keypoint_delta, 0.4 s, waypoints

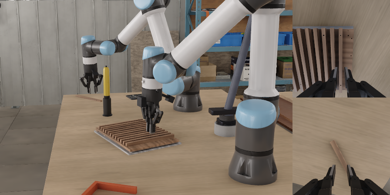R -304 475 2244, 4 100 9, -91 7 -40, 28. L 16 457 1477, -3 100 1, 50 2 -87, 16. Camera 539, 0 23 97, 100 0 0

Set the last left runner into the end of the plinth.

R521507498480505499503499466 L500500500
